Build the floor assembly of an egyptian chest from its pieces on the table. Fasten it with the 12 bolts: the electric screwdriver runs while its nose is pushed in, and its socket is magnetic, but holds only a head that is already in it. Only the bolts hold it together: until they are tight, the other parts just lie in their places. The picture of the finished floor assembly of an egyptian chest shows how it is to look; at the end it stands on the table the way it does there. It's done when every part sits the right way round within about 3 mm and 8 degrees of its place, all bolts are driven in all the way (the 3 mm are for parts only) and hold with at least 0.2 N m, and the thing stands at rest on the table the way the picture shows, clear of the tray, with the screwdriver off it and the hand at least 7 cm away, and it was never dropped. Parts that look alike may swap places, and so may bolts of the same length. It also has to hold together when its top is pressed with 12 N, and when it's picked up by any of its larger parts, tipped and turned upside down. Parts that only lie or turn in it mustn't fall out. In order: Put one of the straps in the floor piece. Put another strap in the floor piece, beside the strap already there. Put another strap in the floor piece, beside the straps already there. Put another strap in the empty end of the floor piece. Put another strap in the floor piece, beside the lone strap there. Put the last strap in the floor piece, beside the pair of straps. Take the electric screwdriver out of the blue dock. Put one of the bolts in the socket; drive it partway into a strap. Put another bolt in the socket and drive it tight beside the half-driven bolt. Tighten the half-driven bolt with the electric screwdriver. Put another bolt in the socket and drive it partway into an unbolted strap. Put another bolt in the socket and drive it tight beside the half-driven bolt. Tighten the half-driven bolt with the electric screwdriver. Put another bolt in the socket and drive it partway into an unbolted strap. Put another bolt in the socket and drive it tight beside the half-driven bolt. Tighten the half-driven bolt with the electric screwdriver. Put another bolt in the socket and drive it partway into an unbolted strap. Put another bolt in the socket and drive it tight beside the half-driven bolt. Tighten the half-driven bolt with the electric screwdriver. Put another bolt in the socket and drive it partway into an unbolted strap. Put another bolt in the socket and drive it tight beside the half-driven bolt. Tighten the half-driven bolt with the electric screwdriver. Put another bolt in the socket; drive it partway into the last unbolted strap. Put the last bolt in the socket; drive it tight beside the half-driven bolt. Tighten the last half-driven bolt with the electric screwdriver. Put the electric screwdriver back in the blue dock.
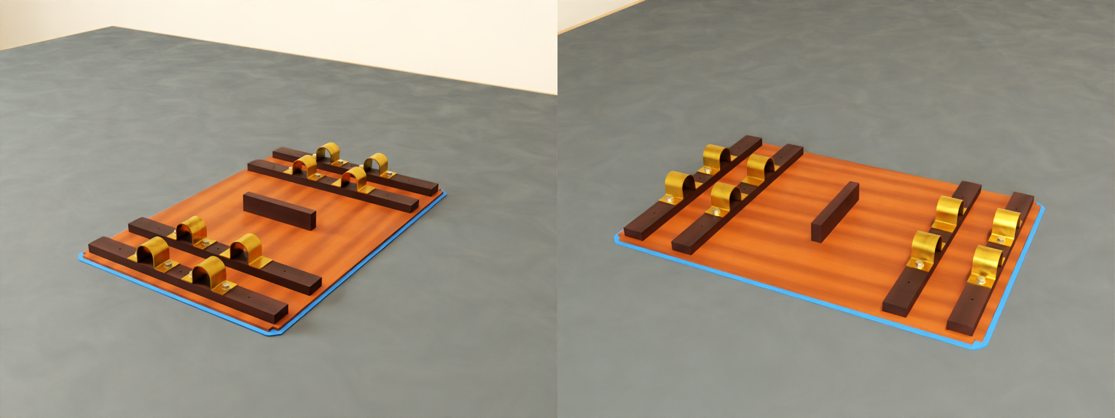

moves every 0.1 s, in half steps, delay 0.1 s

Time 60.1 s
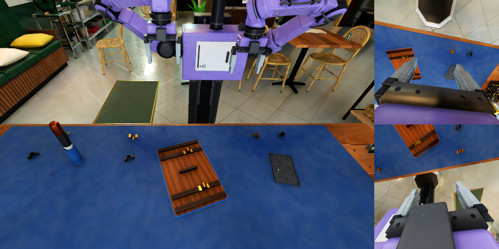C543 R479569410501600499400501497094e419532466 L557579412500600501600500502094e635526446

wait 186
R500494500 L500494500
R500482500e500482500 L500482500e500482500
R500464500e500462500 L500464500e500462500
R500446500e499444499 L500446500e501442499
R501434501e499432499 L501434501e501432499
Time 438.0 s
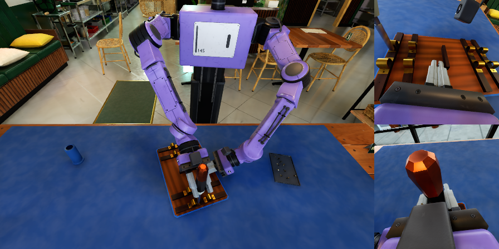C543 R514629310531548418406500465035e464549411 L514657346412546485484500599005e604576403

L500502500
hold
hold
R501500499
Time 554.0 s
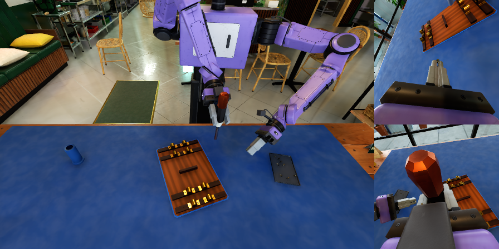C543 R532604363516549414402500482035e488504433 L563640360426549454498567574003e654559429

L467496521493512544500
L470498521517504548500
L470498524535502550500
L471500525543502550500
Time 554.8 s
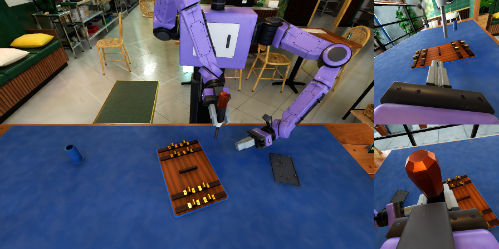C543 R532604362516549414402500482035e488504433 L552640367406512469474533591003e645567421

L470498524551522537500
L467498521548522532500
L455498511532516521500
L442498501
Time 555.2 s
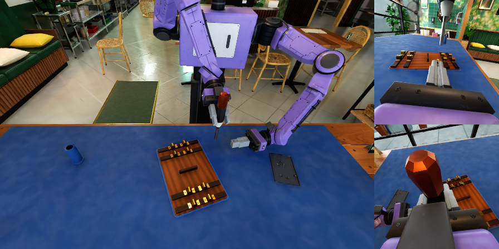C543 R532604362516549414402500482035e488504433 L547640371402500482482502598003e639571416

L432498494
L432498491
L439498490
L448498490
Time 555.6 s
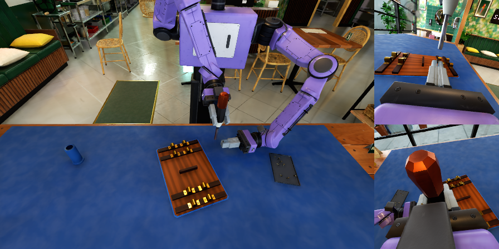C543 R532604362516549414402500482035e488504433 L535639370401499483483500599003e632574412

L460498494
L469498497
hold
hold
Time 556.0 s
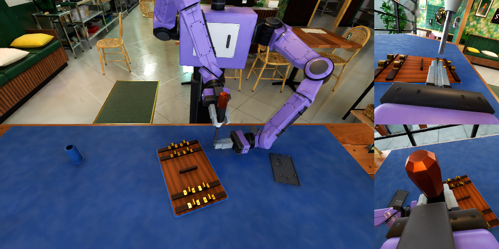C543 R532604362516549414402500482035e488504433 L529639369401499483483500599003e629575411

hold
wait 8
L499496501
L499492501
L500488503
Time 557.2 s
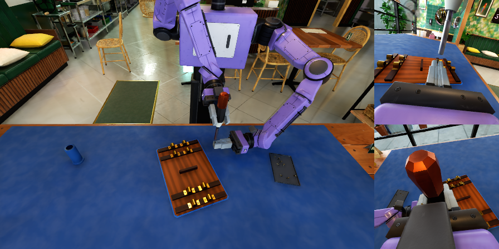C543 R532604362516549414402500482035e488504433 L529639369401499483483500599003e629575411

L501488501
L501488501
L500490500
L499490501
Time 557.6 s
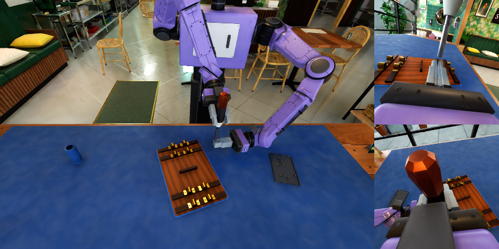C543 R532604362516549414402500482035e488504433 L529637369401499483483500599003e630573411

L499490501
L499490501
L501492501
L503492500
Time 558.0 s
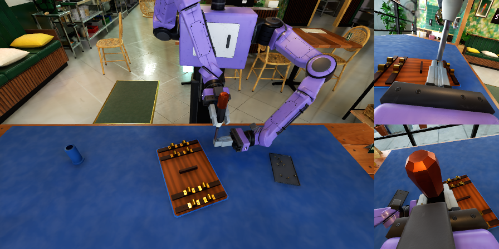C543 R532604362516548414402500482035e488504433 L529636369401499483483500599003e631572411

L503492500500500500509
L503494500
L503494500
hold
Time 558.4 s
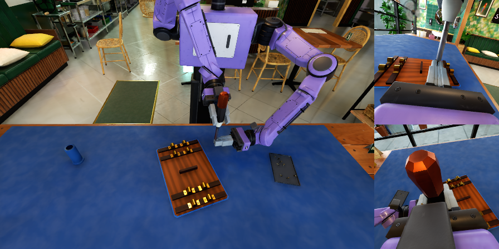C543 R532603362516548414402500482035e488504433 L530635369401500483483500599003e631572411

L501496501
L501498501500500503500
L501502501
L500504503
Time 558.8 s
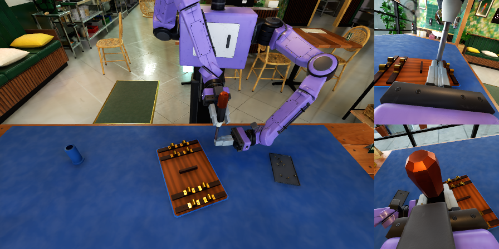C543 R532603363516548414402500482035e488504433 L530635369401499483483500599003e631572411

L497506508
hold
L497504508
hold
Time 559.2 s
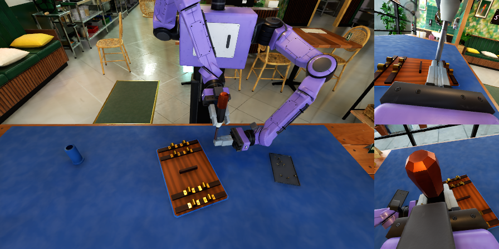C543 R532604363516549414402500482035e488504433 L530636370401499483483500599003e631573411

hold
hold
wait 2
L500500500500500500490
hold
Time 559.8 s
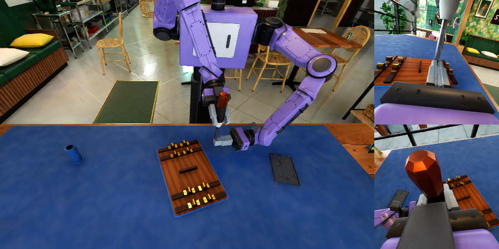C543 R532604362516549414402500482035e488504433 L530636370401499483483500599003e631573411

L501498501
L500496500
L500492500
L500490500
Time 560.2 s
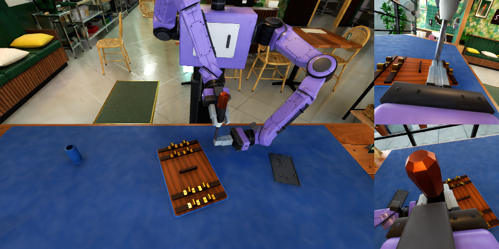C543 R532604362516549414402500482035e488504433 L530636370401499483483500599002e631572411

L500490500
L500488500
L499486501
L499484501
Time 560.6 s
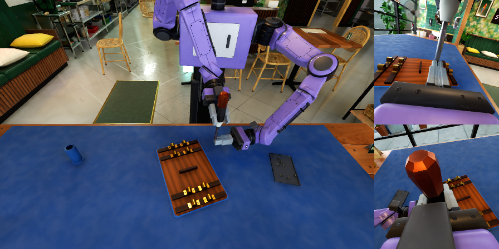C543 R532603362516548414402500482035e488504433 L530635370402500483483500598002e632572411

L499484501
hold
hold
hold
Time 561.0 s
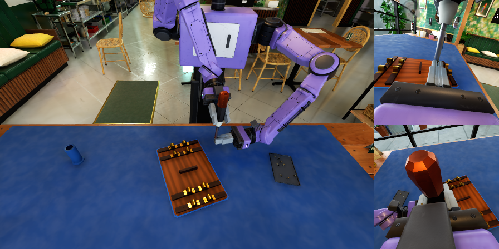C543 R532603362516548414402500482035e488504434 L530633370401499483483500599002e633571411

L499492499
hold
L499494501
L499502501
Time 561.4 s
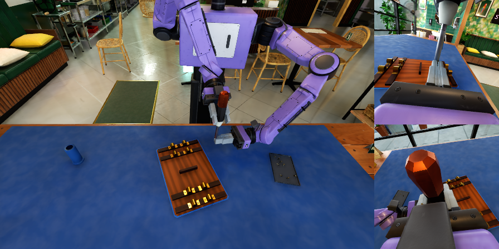C543 R532603362516548414402500482035e488503434 L530633370401500483483500599002e633570411

L499506501
hold
hold
hold
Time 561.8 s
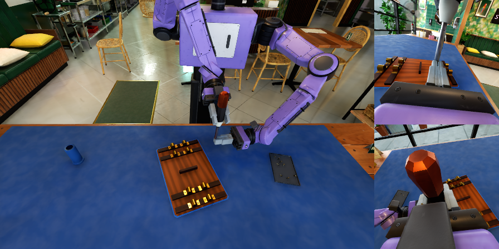C543 R532603362516548414402500482035e488504434 L530634370401499483483500599002e632571411

hold
hold
hold
L500498500500500500509
hold
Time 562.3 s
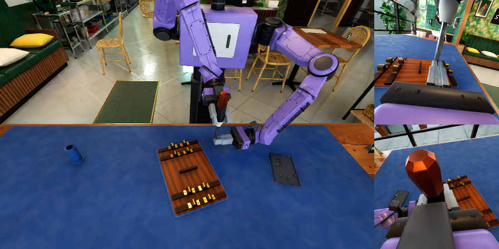C543 R532603362516548414402500482035e488504434 L530634370401499483483500599002e632571411

L500500500
L499500501500500503509
L499502501
hold
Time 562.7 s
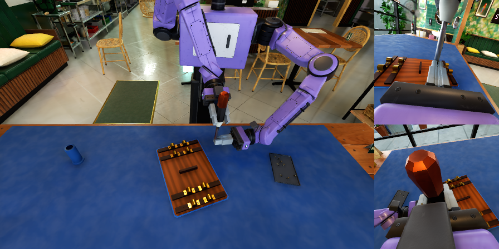C543 R532603362515548414402500482035e488504434 L529635370401499483483500599003e632572411

L500502500500500500509
L500504500
L500506500
L500508500
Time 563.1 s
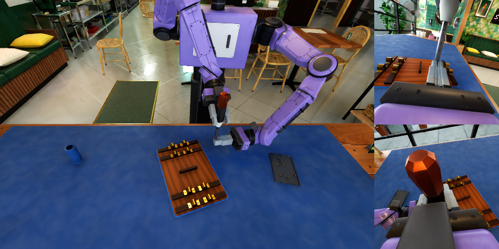C543 R532604363516549414402500482035e488504433 L529635370401499483483500599003e631572411

L500510500
L501510501500500500500
L499510501
L499508501
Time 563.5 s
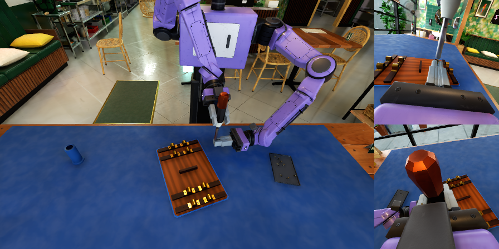C543 R532604362516549414402500482035e488504433 L529637370401499483483500599003e631573411

L499508501
L501508501
L501508501
hold
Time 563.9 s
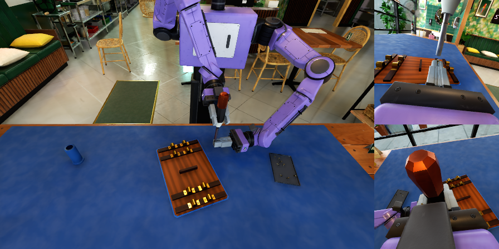C543 R532604362516549414402500482035e488504433 L529638370401499483483500599003e630574411

hold
L499500501
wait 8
L500498497
L499494490
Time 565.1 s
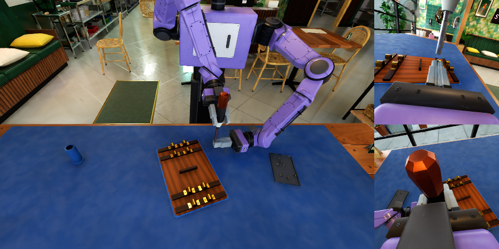C543 R532604362516549414402500482035e488504433 L529639370401499483483500599003e630575411

L497490489
L497488491
L499488496
L500490500
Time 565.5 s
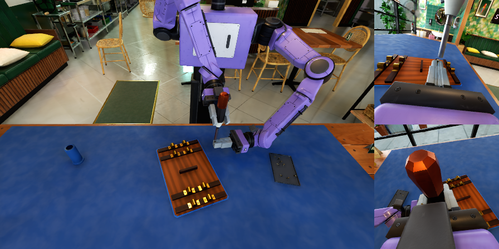C543 R532604362516549414402500482035e488504433 L529637368401499483483500599003e630574411

L501490501
L501490501
L501490501
L501492501
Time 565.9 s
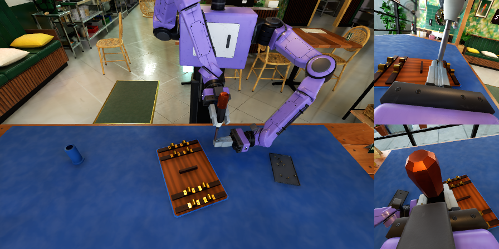C543 R532604362516549414402500482035e488504433 L529636368401499483483500599003e631573411

L501494501
L503494500
L504494501
L504494501
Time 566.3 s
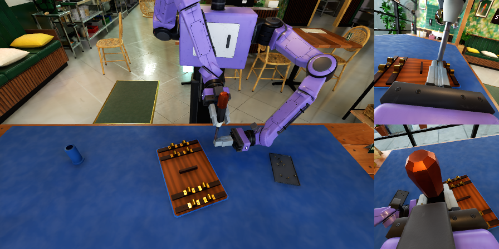C543 R532603362516548414402500482035e488504433 L530635368401500483483500599003e631572411

hold
hold
L501498501
L500502500
L499504501
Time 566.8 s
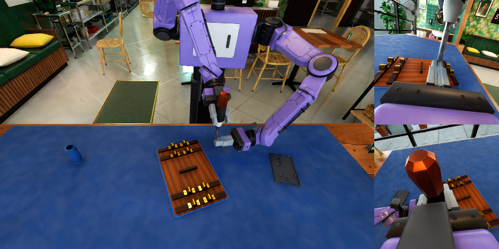C543 R532603362516548414402500482035e488504433 L530635369401499483483500599003e631572411

L497506506
L496506507
L496502507
L499500504
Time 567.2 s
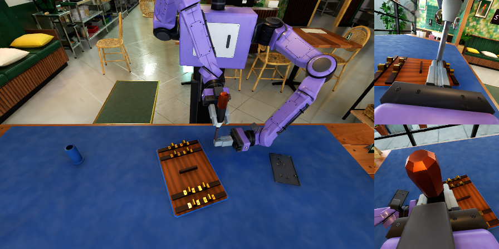C543 R532604362516549414402500482035e488504433 L529636369401499483483500599003e631573411

hold
hold
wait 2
L500500500500500500490
hold
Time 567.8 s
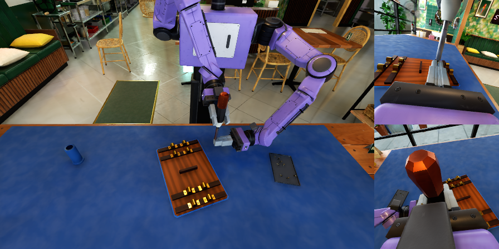C543 R532604362516549414402500482035e488504433 L529636369401499483483500599003e631573411

hold
L499496501
L500494500
L500492500
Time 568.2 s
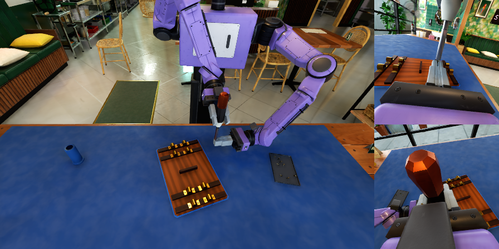C543 R532604362516549414402500482035e488504433 L529635369401499483483500599002e631572411

L501490501
L500490503
L499486501
L499486501
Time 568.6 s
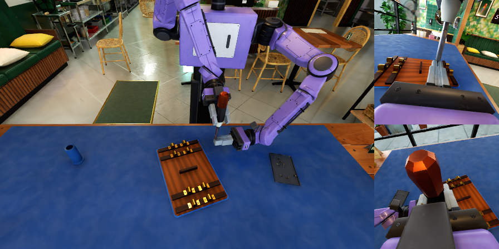C543 R532603362516549414402500482035e488504433 L530635369401500483483500599002e632572411

L499484501
hold
L500490500
hold
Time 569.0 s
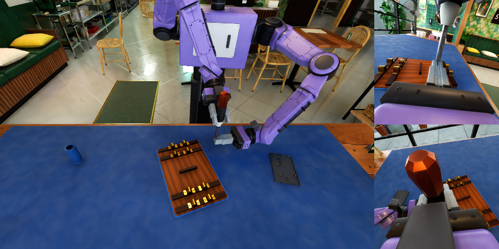C543 R532603362516549414402500482035e488504434 L529633369401500483483500599002e632571411

hold
L499494501
L499496501
L500502503
